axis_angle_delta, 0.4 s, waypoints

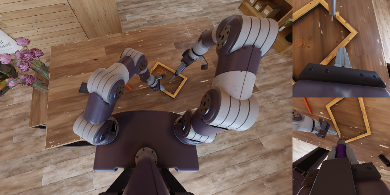R 433 -219 287, 2 24 -97, 65 -74 -17, 31. L 404 -128 62, 0 -60 -80, -100 0 0, 0. Base. Head 0 68. Camera 0 -2 878, 37 0 -93, 0 -100 0

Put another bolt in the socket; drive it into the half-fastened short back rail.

right position: 4.3 -8.5 -5.4; rotation: -0.79 0.13 -0.60 14.6; gripper: 0.0
left position: 2.9 -8.3 -2.0; rotation: 0.94 -0.29 0.17 1.9
base: 0.0 0.0 0.0
